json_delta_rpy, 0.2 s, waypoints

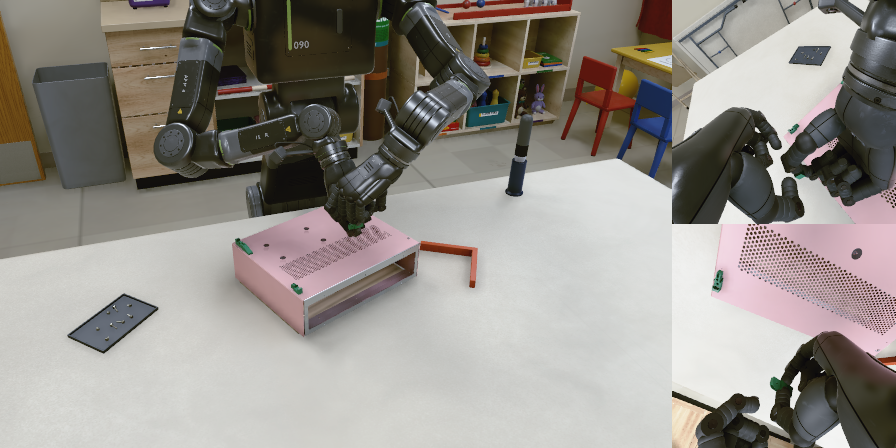R 512 -54 207, 96 17 -23, -25 10 -96, 0, tips 18 37 106, 19 54 107, 7 44 64, -10 42 57, -22 41 52. L 511 -63 229, -16 4 -99, -9 99 5, 21, tips 17 -22 106, 17 -72 107, 6 -44 74, -10 -41 66, -22 -39 59. Base. Camera 1394 -395 792, -81 27 -52, 31 95 0

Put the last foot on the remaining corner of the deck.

{"right": {"position": {"x": -0.3, "y": -0.2, "z": -0.1}, "grip": 0.01, "thumb": {"thumb_x": -0.3, "thumb_y": 3.2, "thumb_z": -0.9}, "index": {"index_x": 0.9, "index_y": -3.8, "index_z": -1.5}, "ring": {"ring_x": -0.4, "ring_y": -0.2, "ring_z": 0.2}, "little": {"little_x": 0.5, "little_y": -0.4, "little_z": 0.3}}, "left": {"position": {"x": -1.1, "y": 1.3, "z": -5.2}, "rotation": {"roll": 0.0, "pitch": -0.2, "yaw": -0.2}, "thumb": {"thumb_x": -0.1, "thumb_y": 0.1, "thumb_z": 0.0}, "index": {"index_x": 0.0, "index_y": -0.1, "index_z": 0.1}, "middle": {"middle_x": 0.0, "middle_y": 0.0, "middle_z": 0.1}, "ring": {"ring_x": 0.0, "ring_y": 0.0, "ring_z": 0.1}, "little": {"little_x": 0.1, "little_y": 0.0, "little_z": 0.1}}}
